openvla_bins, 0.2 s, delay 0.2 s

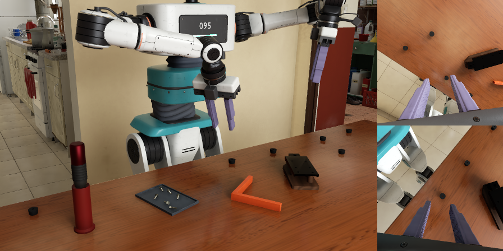R 107 -5 1174, 20 77 60, 87 14 -47, 44. L 424 -160 1270, -13 94 30, -20 28 -94, 48. Base. Camera 480, 0 -96 -29

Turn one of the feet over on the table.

134 145 142 139 175 127 88 147 139 151 127 94 130 88 128 128 128
